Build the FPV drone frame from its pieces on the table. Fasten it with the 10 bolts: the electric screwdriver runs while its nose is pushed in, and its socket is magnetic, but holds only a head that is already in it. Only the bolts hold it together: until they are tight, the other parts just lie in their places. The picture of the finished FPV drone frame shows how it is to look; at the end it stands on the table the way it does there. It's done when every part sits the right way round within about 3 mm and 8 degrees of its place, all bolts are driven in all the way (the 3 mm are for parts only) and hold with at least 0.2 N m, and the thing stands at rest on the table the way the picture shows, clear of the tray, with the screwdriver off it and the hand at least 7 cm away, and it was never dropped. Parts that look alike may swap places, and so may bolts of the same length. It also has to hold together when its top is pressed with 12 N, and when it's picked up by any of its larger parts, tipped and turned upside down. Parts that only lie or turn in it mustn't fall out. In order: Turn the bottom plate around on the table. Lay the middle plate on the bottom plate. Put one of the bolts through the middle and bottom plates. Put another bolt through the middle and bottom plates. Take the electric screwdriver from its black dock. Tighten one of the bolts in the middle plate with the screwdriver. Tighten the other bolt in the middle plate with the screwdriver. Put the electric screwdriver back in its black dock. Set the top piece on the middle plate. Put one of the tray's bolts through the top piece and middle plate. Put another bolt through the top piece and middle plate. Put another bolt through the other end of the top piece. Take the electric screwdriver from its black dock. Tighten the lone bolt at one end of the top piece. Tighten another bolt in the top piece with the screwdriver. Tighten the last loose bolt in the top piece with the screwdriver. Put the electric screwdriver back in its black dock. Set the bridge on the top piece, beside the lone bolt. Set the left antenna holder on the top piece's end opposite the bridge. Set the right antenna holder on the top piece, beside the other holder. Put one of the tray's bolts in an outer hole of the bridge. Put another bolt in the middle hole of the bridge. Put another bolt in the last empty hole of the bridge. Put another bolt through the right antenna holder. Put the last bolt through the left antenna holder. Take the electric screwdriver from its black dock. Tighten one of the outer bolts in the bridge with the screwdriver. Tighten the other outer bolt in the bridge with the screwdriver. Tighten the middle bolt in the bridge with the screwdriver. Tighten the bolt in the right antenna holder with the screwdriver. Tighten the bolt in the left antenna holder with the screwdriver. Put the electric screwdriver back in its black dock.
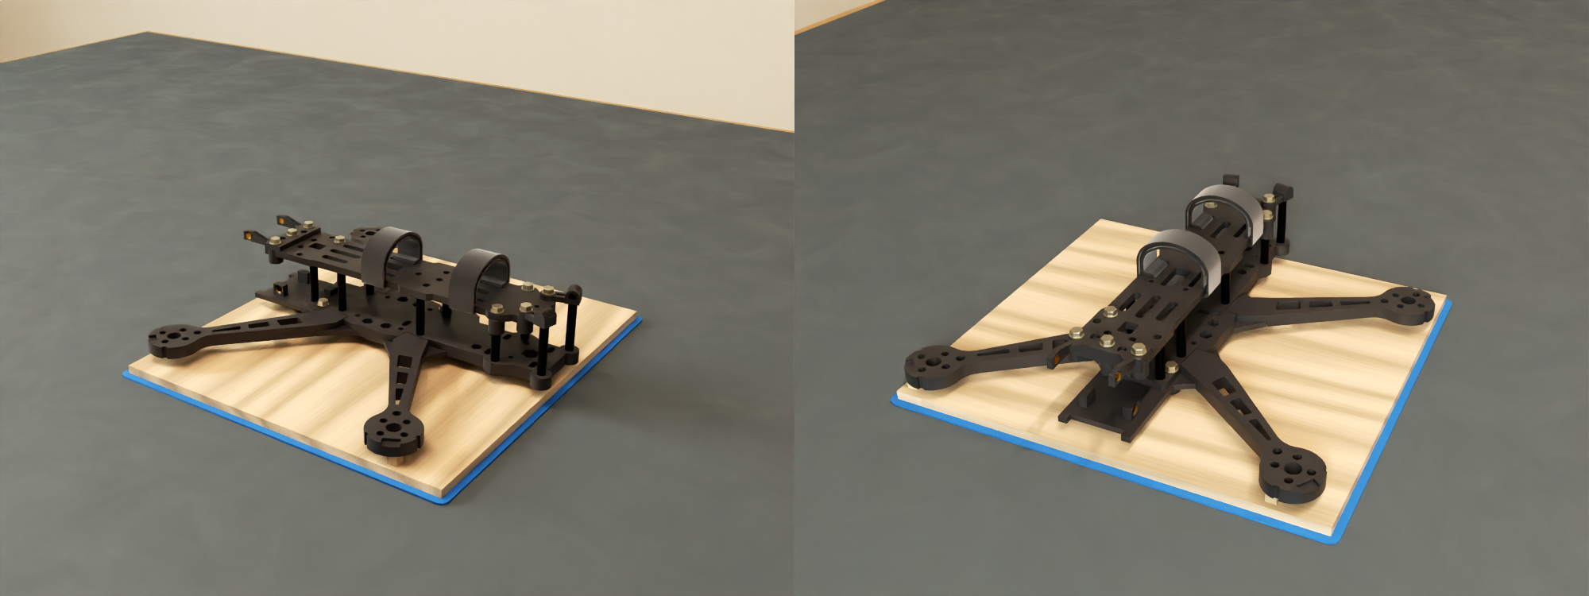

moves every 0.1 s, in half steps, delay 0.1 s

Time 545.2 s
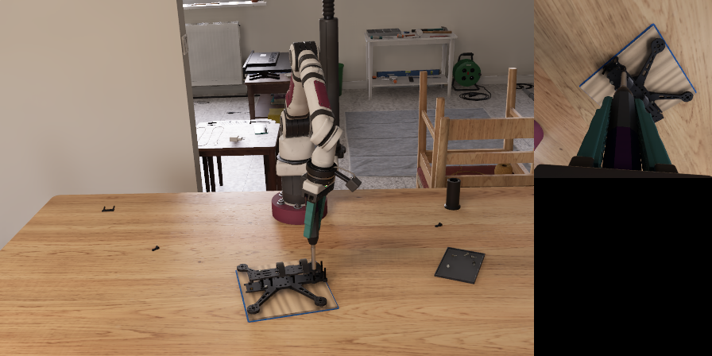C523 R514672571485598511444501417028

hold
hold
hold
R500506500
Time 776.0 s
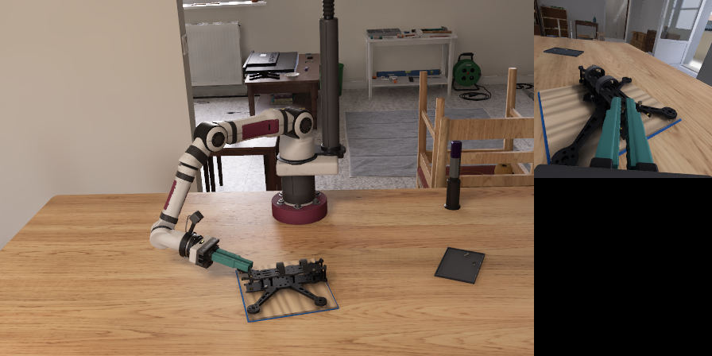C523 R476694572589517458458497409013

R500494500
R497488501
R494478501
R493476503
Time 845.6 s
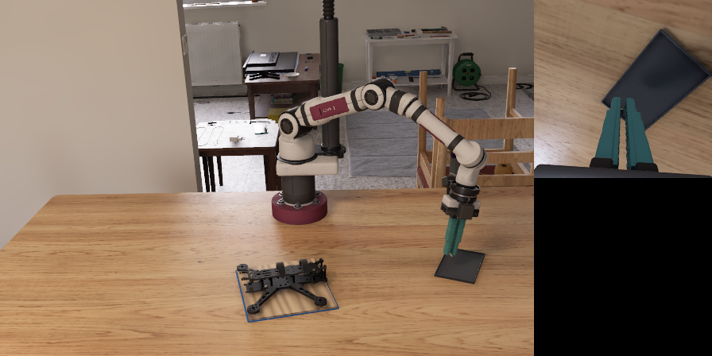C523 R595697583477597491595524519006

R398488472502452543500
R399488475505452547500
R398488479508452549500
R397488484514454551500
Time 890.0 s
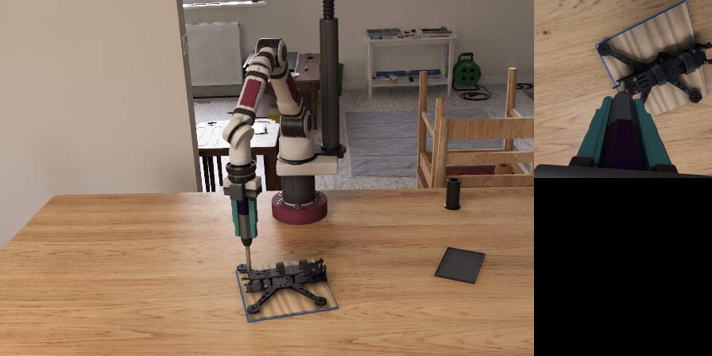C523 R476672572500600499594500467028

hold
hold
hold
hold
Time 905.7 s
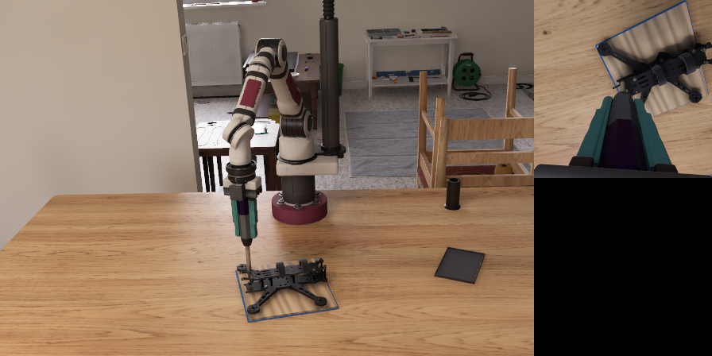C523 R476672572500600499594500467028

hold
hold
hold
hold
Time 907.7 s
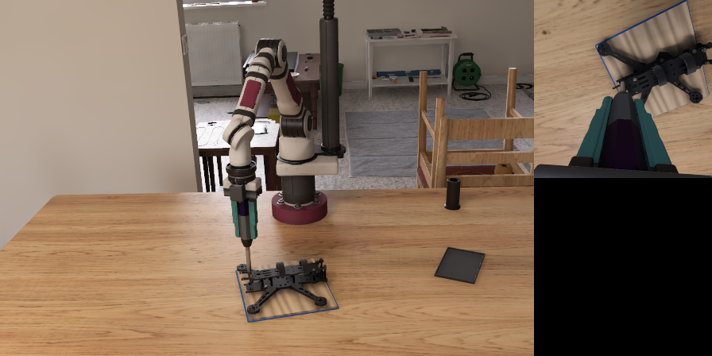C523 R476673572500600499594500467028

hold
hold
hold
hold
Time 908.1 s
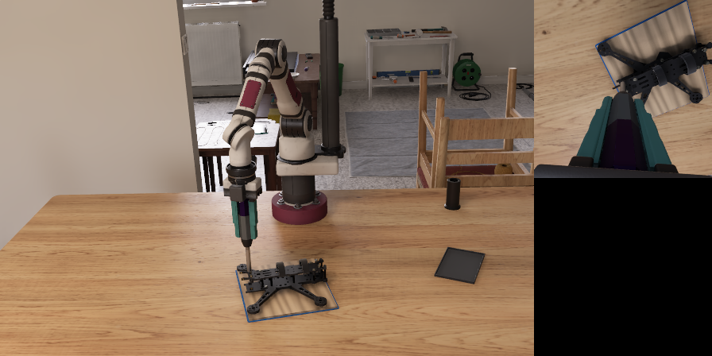C523 R476673572500600499594500467028

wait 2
R500504500
R500500500
R500498500
R500498500500496500500
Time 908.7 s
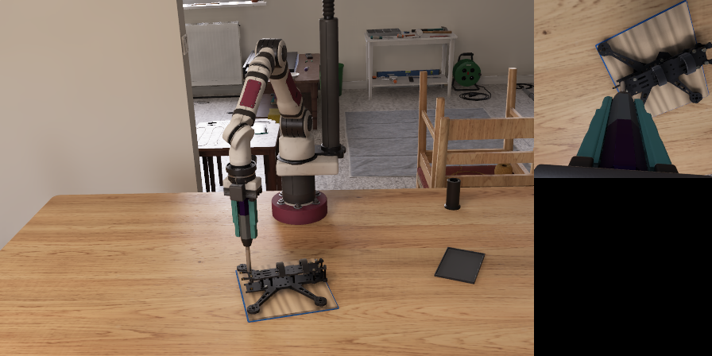C523 R476672572500600499594500467028

R500496500500492500500
R500496500500490500500
R500494500500492500500
R500490500
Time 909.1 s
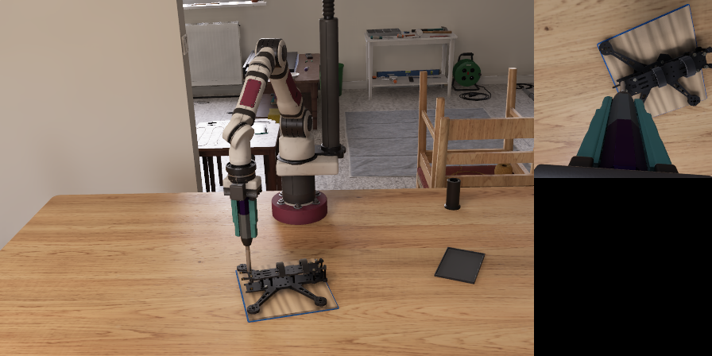C523 R476672572500600499596500473028

R500486500500498500500
R500488500
R500490500
hold
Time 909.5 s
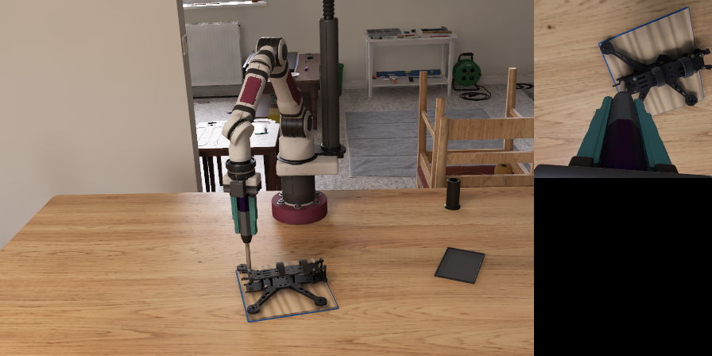C523 R476670572500600499596500474028

hold
hold
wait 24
R502496497
R501492491500502500500
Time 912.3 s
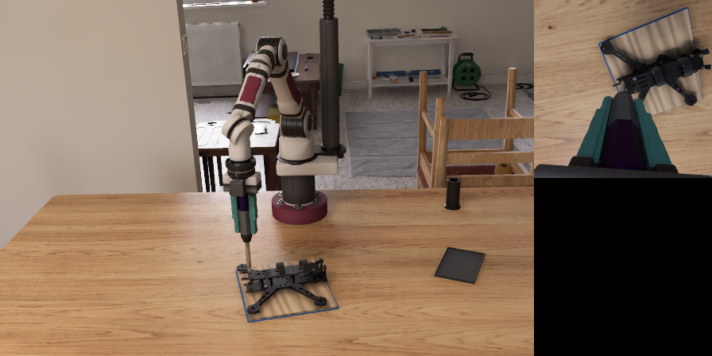C523 R476669572500600499596500473028

R502492482500506500500
R505494475500508500500
R507498471500506500500
R508500474498506499500
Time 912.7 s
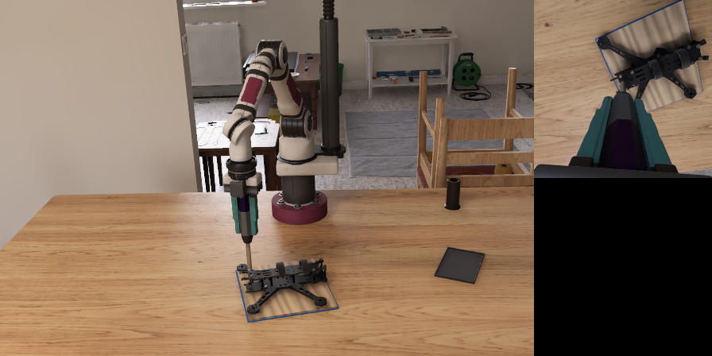C523 R477668568500600500595500469028

R505500482
R502502489500504500500
hold
hold
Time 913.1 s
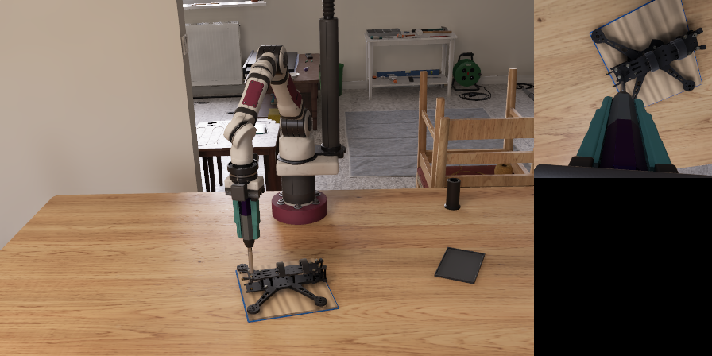C523 R478669565500600500594500466028

hold
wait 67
R499500497
R498504496
R499506497
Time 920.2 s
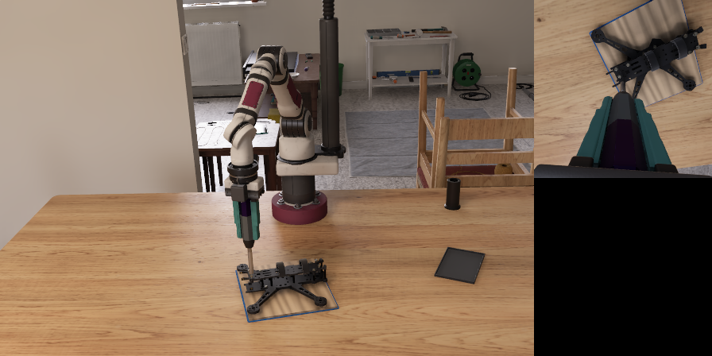C523 R478669564500600500594500467028

R498504499
R500504500
R500504500
R500508500
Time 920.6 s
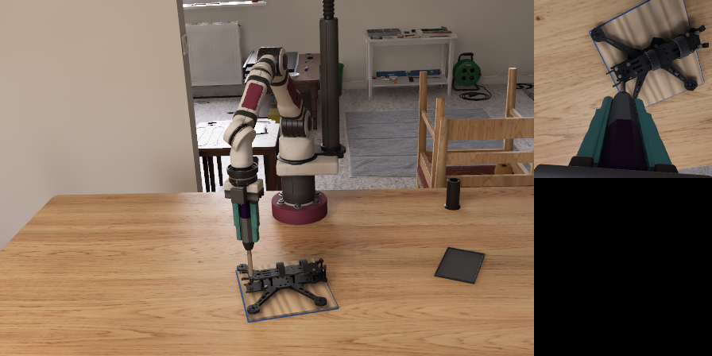C523 R477670564500600500594500467028

R500510500
hold
hold
R502508501498500499500
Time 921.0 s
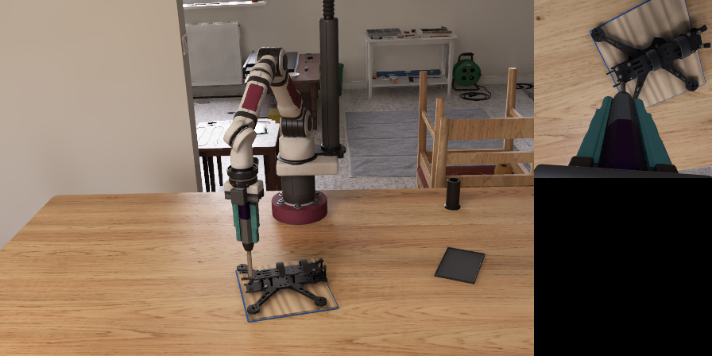C523 R477671564500600500594500467028

hold
R500508500
hold
hold
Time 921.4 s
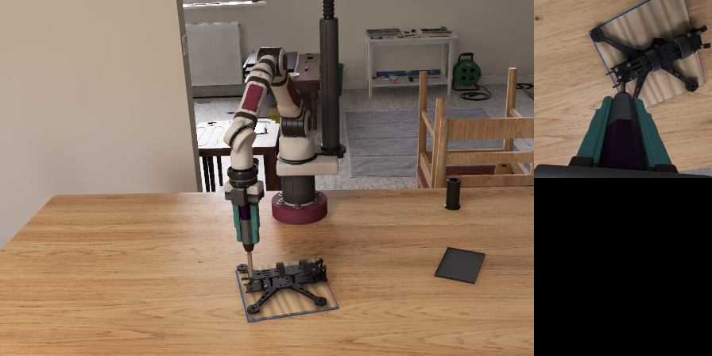C523 R477672564500600500594500467028

hold
hold
hold
hold
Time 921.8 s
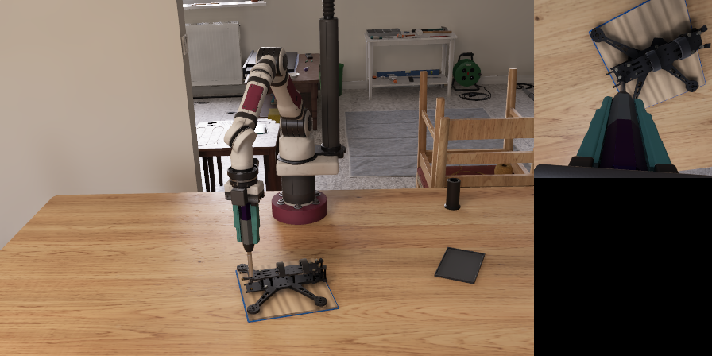C523 R477672564500600500594500467028

hold
R500506500
hold
hold
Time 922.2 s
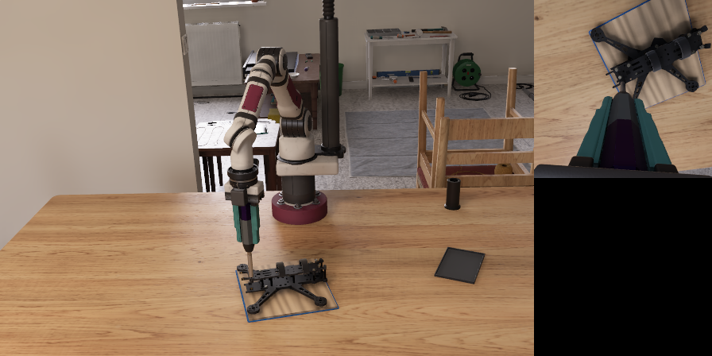C523 R477672564500600500594500467028

R501506498
hold
hold
hold
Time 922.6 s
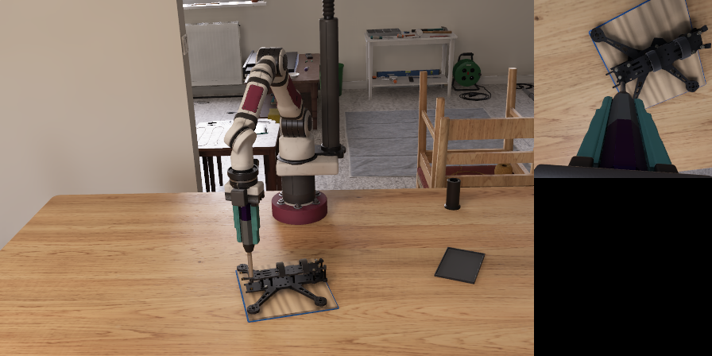C523 R477672564500600500594500467028

R500506500
hold
hold
hold
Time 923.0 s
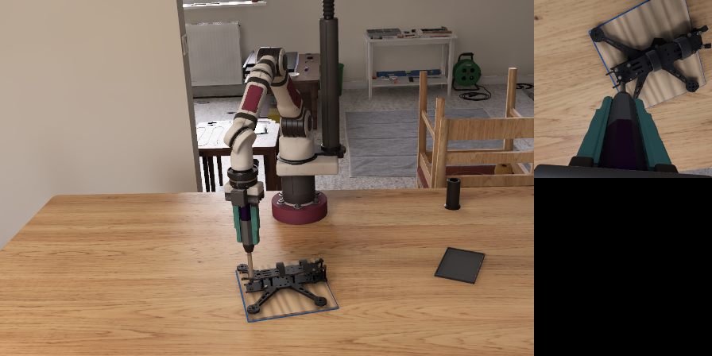C523 R477672564500600500594500467028

hold
R501506498
hold
hold
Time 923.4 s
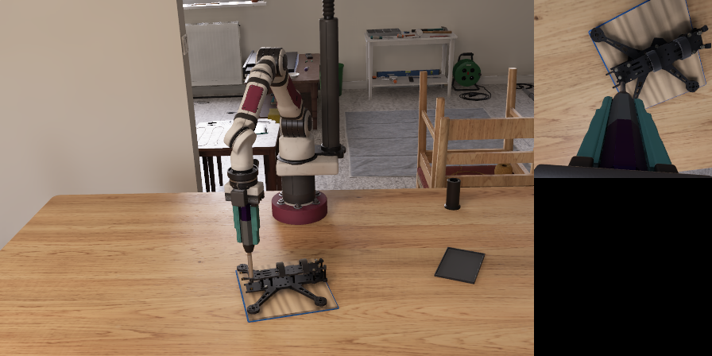C523 R477672564500600500594500467028

R500506500
hold
hold
hold
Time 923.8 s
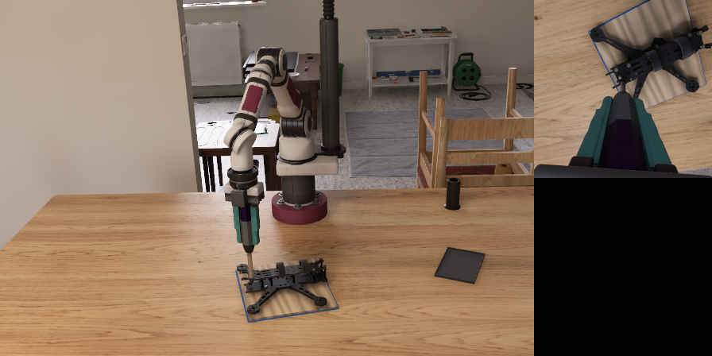C523 R477672564500600500594500467028

hold
hold
R501506498
hold
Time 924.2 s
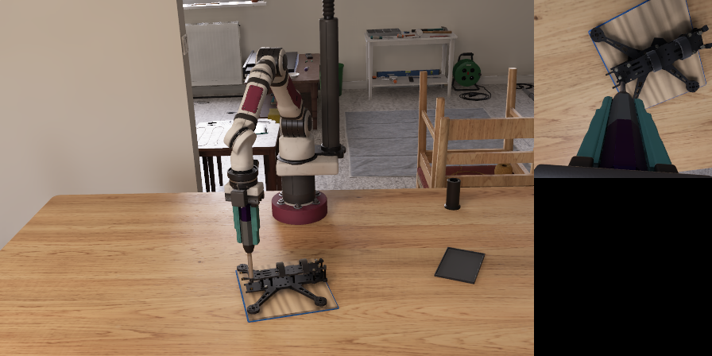C523 R477672564500600500594500467028

hold
R500506500
hold
hold
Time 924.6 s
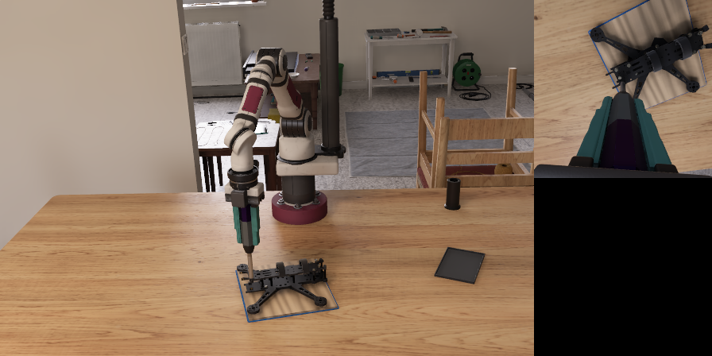C523 R477673564500600500594500467028

hold
hold
hold
hold
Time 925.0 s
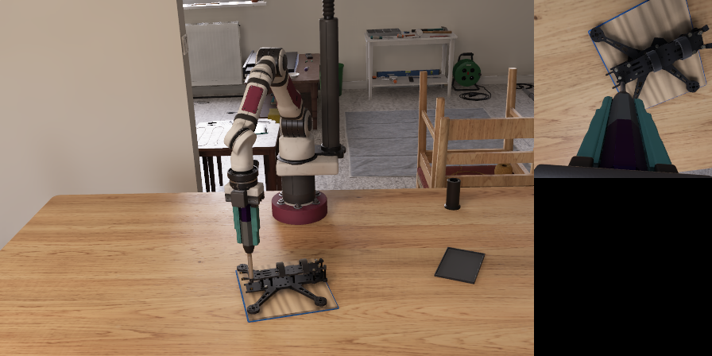C523 R477673564500600500594500467028

hold
hold
hold
hold
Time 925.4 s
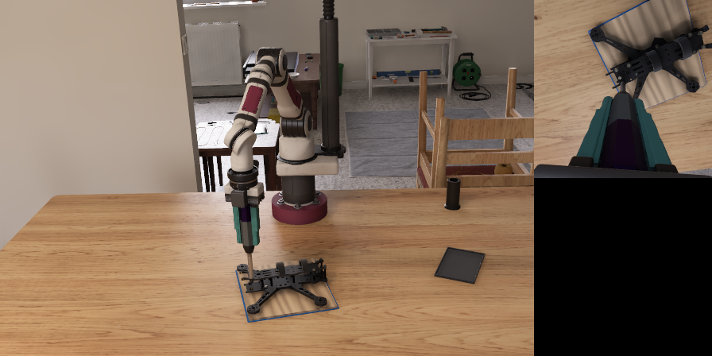C523 R477673564500600500594500467028

hold
hold
hold
hold
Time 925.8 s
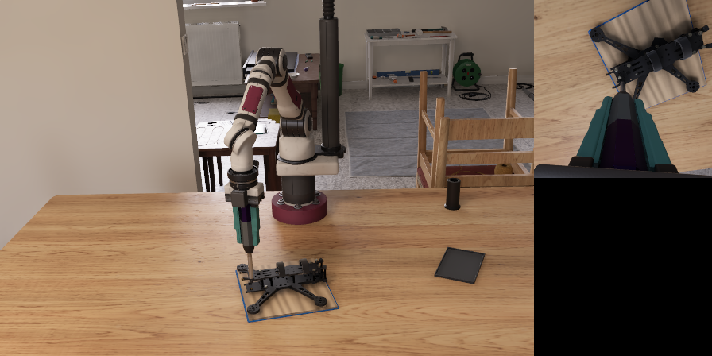C523 R477673564500600500594500467028

hold
R501500498
R501498498500498500500
R500498500500494500500
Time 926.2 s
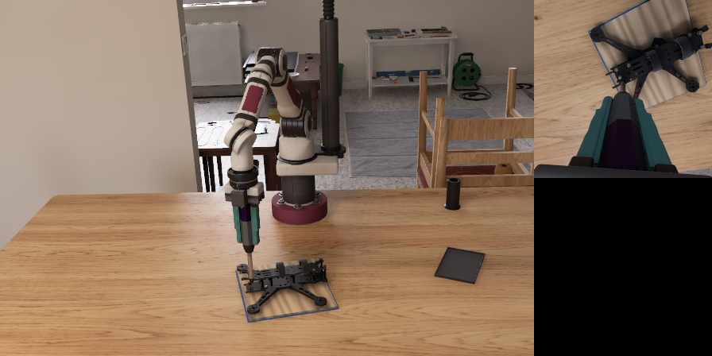C523 R477672564500600500594500467028

R500496500498492499500
R500494500498490499500
R501492498500492500500
R501488498
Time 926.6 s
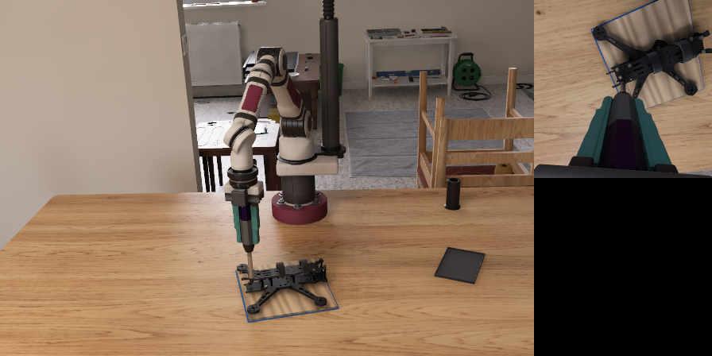C523 R477671564500600500596500473028

R500488500
R499490502
R500492500
hold
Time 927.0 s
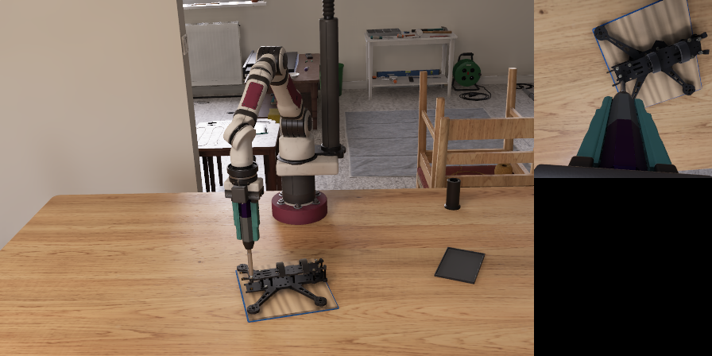C523 R477670564500600500596500473028

hold
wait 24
R499496504500502500500
R499494509500504500500
R497492512500506500500
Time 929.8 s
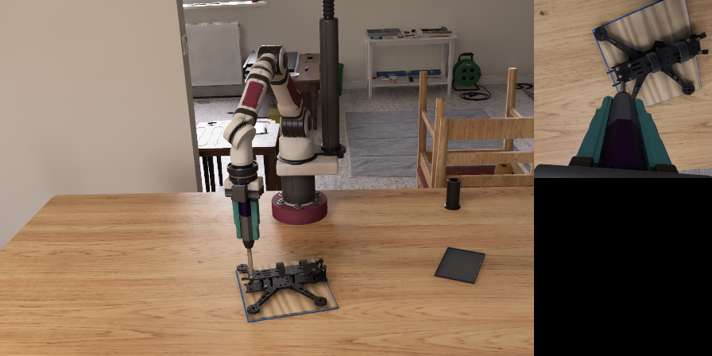C523 R477669565500600499596500472028

R497494515500508500500
R497500515500508500500
R497502512
R498500506500502500500
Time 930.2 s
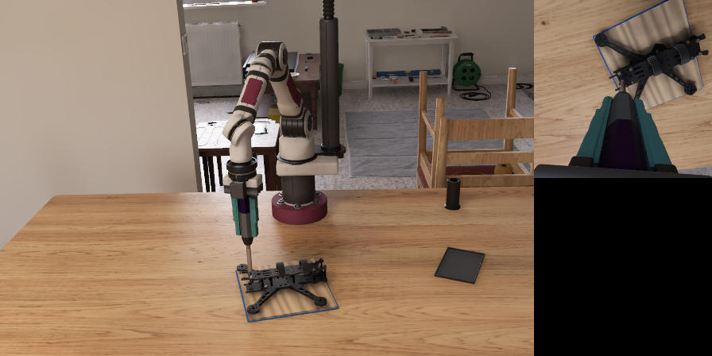C523 R477669568500600499595500468028

hold
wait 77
R500500500
R500502500502500501500
R502504501
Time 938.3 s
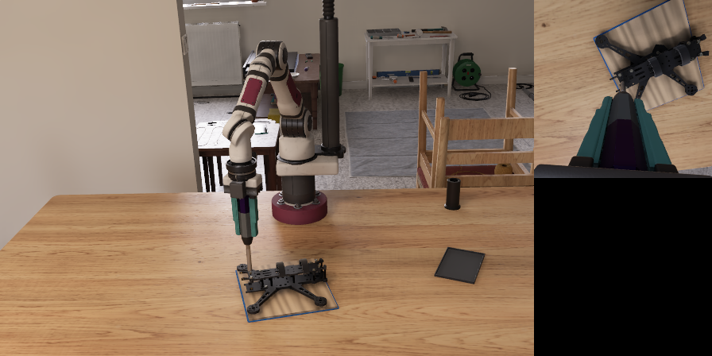C523 R477669568500600499594500467028

R502504501
R500504500
R500504500
R500504500
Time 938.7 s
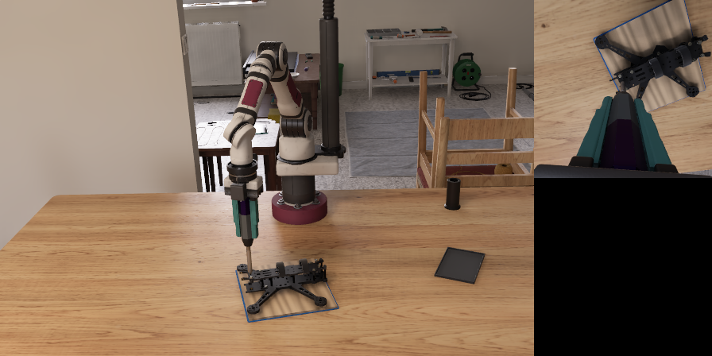C523 R477670568500600500594500467028

R500508500
R500510500
hold
R499508502
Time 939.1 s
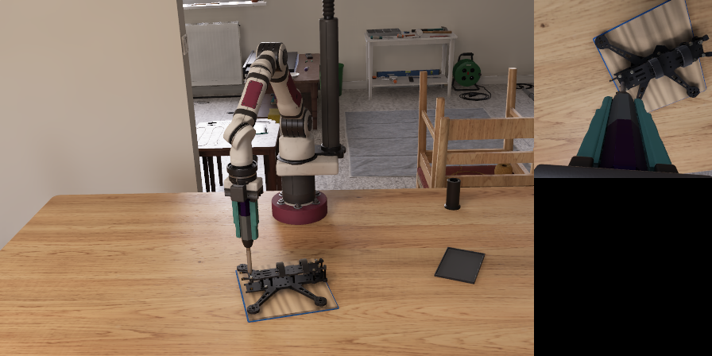C523 R477671568500600500594500467028

R499508502
hold
hold
R500506500
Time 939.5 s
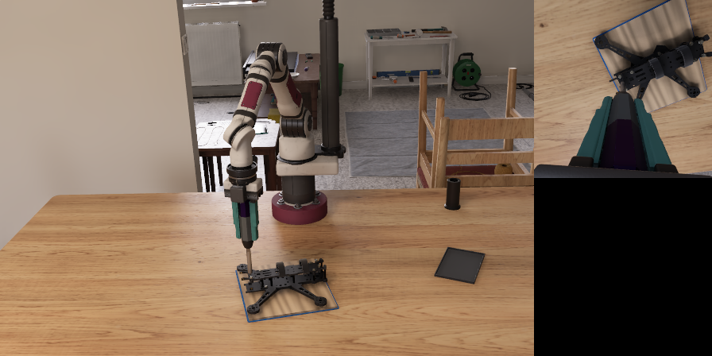C523 R477671568500600500594500467028

hold
hold
hold
hold
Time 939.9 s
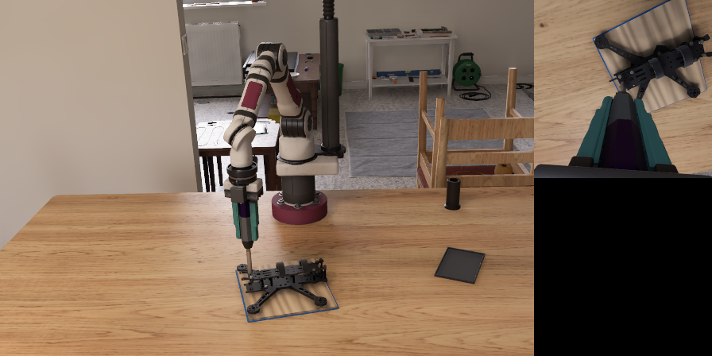C523 R477672568500600500594500467028

R500506500
hold
hold
R499506502
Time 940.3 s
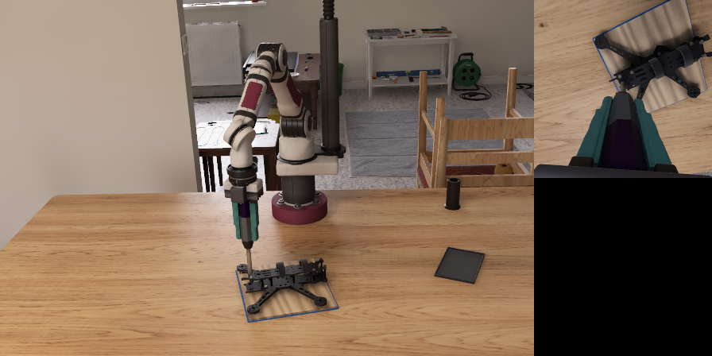C523 R477672568500600500594500467028

hold
hold
R500506500
hold
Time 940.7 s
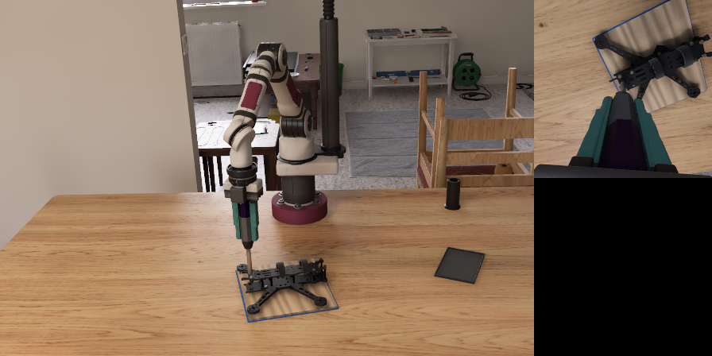C523 R477672568500600500594500467028

hold
hold
hold
hold
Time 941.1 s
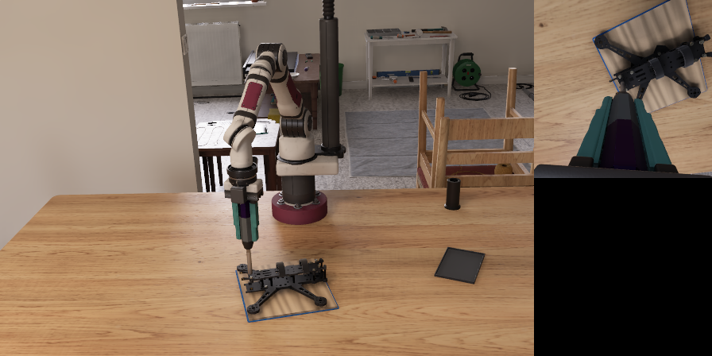C523 R477672568500600500594500467028

hold
R499506502
hold
R500506500
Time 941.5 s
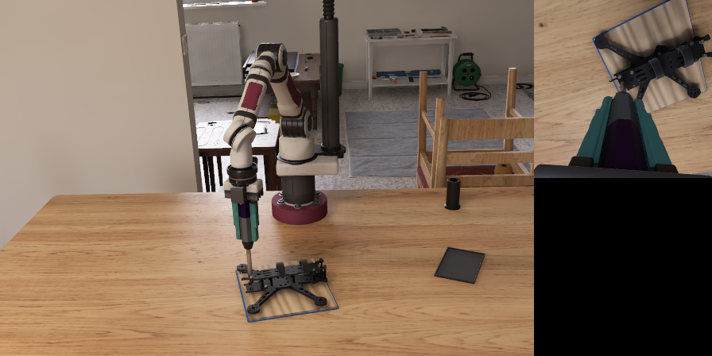C523 R477672568500600500594500467028

R500506500
hold
hold
hold
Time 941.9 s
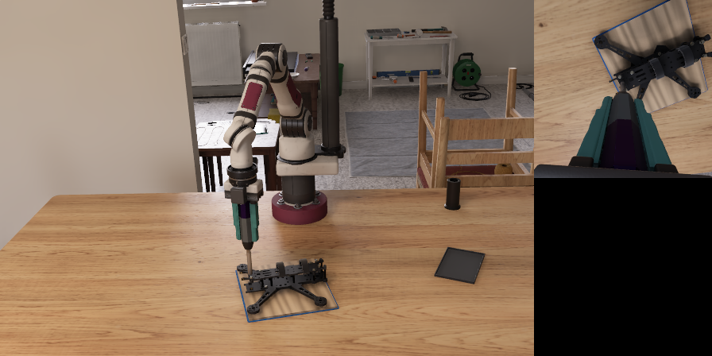C523 R477672568500600500594500467028

hold
R499506502
hold
R500506500
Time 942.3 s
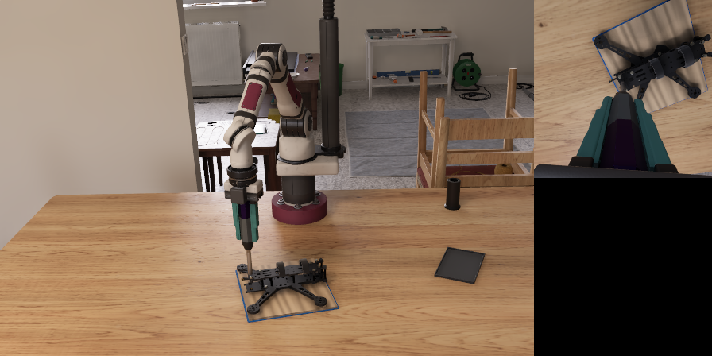C523 R477672568500600500594500467028

R500506500
hold
hold
hold
